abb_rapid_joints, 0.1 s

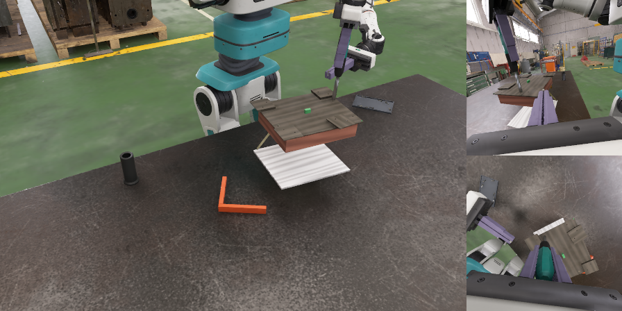R joints 115 18 -106 79 -64 92 24, 486 -85 317, -7 -5 -100, 55 -83 0, 27. L joints 40 52 -65 104 -34 42 -94, 399 11 214, 0 -99 -14, -100 0 0, 2. Torso joints 392. Base. Camera 1111 -1067 802, -60 54 -59, 67 74 0
T_ROB_R: MoveAbsJ [114.9,17.5,-105.7,78.6,-63.5,91.9,23.7], vmax, fine, tool0;
T_ROB_R: g_MoveTo 26.8;
T_ROB_L: MoveAbsJ [40.3,51.8,-65.2,103.9,-34.1,41.5,-94.2], vmax, fine, tool0;
T_ROB_L: g_MoveTo 1.6;
Set_torso [392.5];
Set_base [0.0,0.0,0.0];

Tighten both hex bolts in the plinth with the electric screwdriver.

T_ROB_R: MoveAbsJ [114.8,17.8,-105.8,78.9,-63.7,91.6,23.7], vmax, fine, tool0;
T_ROB_R: g_MoveTo 0.0;
T_ROB_L: g_MoveTo 0.1;
